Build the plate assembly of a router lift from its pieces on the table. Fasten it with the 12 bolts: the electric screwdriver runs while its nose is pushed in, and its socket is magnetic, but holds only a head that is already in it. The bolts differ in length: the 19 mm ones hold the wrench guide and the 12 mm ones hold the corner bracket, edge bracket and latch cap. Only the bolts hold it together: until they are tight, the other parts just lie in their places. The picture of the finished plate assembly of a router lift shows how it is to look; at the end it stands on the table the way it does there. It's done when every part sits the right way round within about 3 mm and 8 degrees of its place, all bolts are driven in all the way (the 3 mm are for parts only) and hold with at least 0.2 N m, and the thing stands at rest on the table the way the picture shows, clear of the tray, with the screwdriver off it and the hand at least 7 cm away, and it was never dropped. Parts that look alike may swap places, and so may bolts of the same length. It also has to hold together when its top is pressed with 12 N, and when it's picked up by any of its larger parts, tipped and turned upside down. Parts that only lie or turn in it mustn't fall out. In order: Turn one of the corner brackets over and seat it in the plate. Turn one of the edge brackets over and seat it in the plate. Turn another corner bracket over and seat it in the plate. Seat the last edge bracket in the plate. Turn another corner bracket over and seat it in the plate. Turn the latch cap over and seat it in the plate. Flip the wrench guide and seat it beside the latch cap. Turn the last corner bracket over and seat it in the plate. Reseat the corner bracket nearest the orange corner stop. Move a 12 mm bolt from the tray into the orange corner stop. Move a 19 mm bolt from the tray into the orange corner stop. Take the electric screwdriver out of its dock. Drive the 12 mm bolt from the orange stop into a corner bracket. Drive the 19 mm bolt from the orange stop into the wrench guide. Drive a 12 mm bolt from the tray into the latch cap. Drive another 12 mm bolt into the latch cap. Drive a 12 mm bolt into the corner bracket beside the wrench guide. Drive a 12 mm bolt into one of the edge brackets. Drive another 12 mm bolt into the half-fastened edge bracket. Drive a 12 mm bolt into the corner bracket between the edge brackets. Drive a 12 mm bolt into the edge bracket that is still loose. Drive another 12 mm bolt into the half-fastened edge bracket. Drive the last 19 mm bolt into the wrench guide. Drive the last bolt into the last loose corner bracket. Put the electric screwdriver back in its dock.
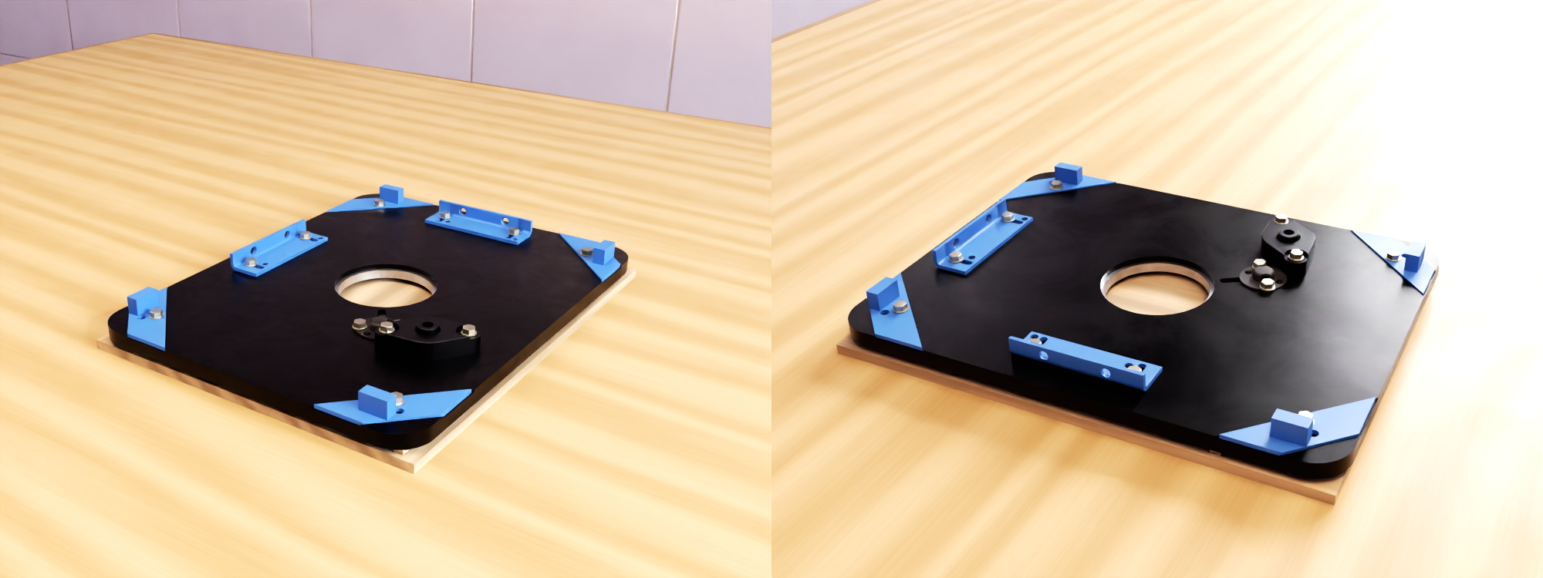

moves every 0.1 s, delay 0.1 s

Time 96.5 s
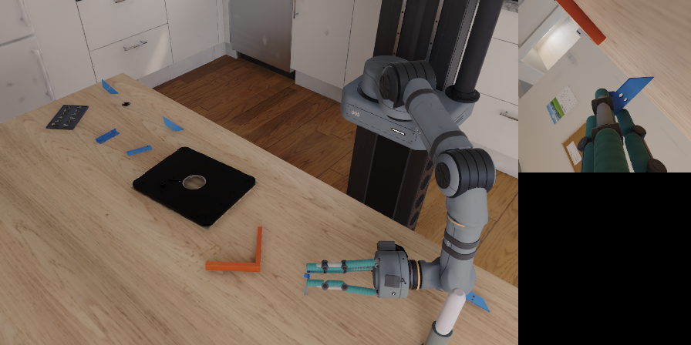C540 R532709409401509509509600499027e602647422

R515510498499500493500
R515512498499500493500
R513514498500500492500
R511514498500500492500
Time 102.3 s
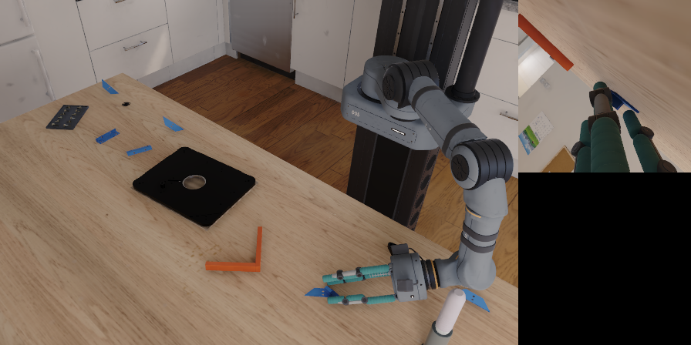C540 R543719408405530507530595497044e609642422

R500486499497502497493
R500484499493504494500
R500483500489508491500
R499485501485512488500
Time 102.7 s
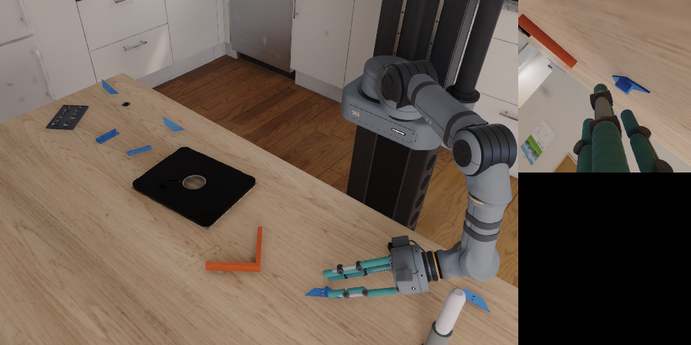C540 R543712408408539510538592486037e606629422

R498488502482516485500
R498491502480520483500
R499494501479522483500
R499496501479524484500
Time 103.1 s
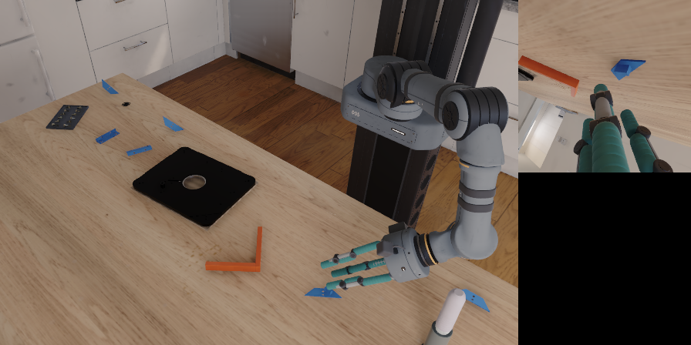C540 R543708409424563517548572449037e595611425

R499498500479525484500
R499501500480527483500
R499502501480528483500
R500503500480529483500
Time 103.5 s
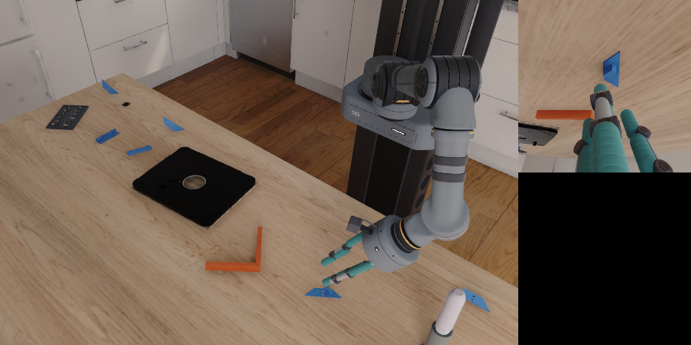C540 R543708409449584519534540415037e581599431

R500504500481530483500
R499506499482532482500
R499508499483531482500
R499508499486529484500
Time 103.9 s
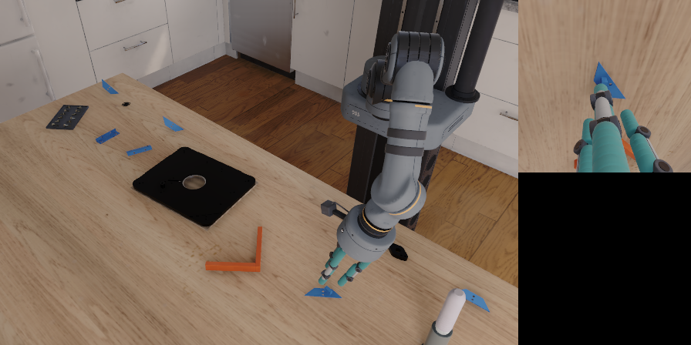C540 R543710409479597510497510401037e567593438

R500507500489526485500
R501506499492519488500
R500504499495513491500
R501503500498507495500
